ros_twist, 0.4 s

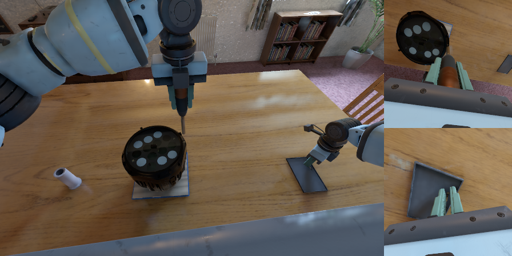R 424 -536 21, -1 0 -100, 53 -85 0, 11. L 473 -23 353, 2 0 -100, 0 -100 0, 30. Base. Camera 146 -10 630, 65 -8 -75, -12 -99 0

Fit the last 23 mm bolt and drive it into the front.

right_twist: {linear: {x: -0.002, y: 0.002, z: -0.020}, angular: {x: 0.00, y: 0.00, z: 0.00}}
right_gripper: {position: 0.011}
left_twist: {linear: {x: 0.000, y: 0.000, z: 0.000}, angular: {x: 0.00, y: 0.00, z: 0.00}}
left_gripper: {position: 0.001}
cmd_vel: {linear: {x: 0.000, y: 0.000}, angular: {z: 0.000}}
